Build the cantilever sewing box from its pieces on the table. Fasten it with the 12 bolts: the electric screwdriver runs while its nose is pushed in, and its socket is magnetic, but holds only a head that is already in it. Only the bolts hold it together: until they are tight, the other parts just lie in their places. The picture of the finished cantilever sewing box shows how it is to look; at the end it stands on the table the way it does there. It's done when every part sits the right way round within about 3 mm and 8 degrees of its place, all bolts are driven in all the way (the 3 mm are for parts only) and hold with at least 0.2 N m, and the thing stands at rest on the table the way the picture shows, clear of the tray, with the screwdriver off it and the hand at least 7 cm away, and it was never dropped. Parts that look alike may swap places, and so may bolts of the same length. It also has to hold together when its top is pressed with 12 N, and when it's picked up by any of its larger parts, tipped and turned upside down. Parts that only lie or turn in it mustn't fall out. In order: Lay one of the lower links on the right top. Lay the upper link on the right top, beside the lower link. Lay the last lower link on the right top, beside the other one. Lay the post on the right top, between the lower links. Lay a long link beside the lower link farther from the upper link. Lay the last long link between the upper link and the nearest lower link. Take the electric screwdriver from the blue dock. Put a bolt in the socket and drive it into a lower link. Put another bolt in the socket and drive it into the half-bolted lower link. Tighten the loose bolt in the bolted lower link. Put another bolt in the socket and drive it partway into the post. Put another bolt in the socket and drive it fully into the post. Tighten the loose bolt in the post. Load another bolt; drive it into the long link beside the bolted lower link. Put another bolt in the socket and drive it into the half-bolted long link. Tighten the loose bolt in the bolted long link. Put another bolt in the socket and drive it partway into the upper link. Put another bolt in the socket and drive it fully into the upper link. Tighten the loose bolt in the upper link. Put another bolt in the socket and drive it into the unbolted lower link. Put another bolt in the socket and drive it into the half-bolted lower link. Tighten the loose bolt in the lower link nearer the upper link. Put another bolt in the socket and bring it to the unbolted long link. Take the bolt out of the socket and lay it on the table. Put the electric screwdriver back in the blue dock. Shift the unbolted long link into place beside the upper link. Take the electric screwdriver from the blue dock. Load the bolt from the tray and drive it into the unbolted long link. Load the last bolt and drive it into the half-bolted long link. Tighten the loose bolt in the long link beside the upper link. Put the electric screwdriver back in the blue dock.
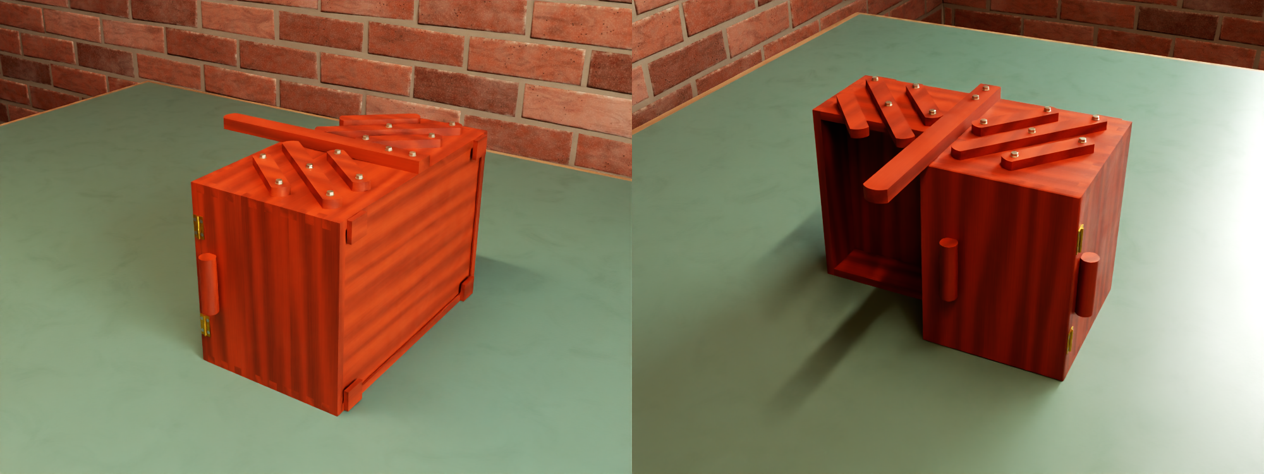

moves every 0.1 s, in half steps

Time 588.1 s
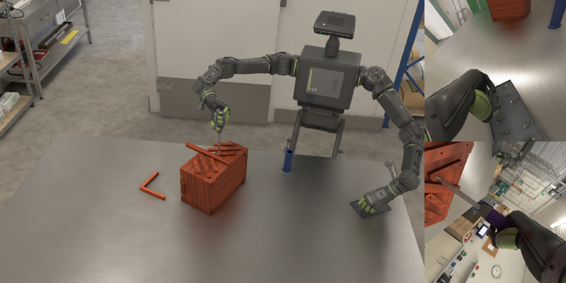C537 R506741598481523404597518485000t535562603i519535571m506534570r491531566l479538555e516735715 L666828579490596527594500533000t518465606i519442608m507457574r490460566l478461560e724775640

hold
hold
R501494502
hold
Rm499509488r500512486
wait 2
Rr499512486
R503498503l501500499
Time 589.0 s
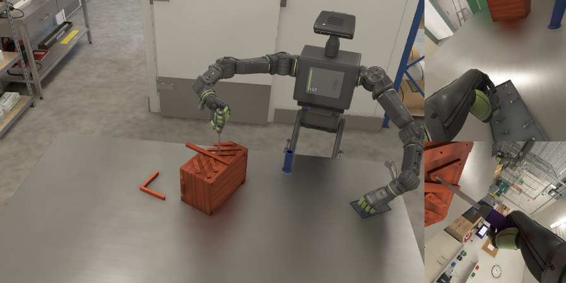C537 R505741597481523404597518485000t535562603i519535571m505534570r491531566l479538555e517734714 L666828579490596527594500533000t518465606i519442608m507457574r490460566l478461560e724775640

R503500503
Ri502509486
R501500502
R501502502m500509488l501500500
R503496503
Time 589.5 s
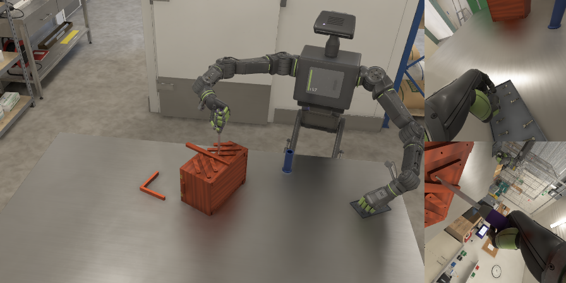C537 R506741597481523404597518485000t535562603i520535571m505534570r491531566l479538554e517735714 L666828579490596527594500533000t518465606i519442608m507457574r490460566l478461560e724775640

hold
hold
hold
hold
hold
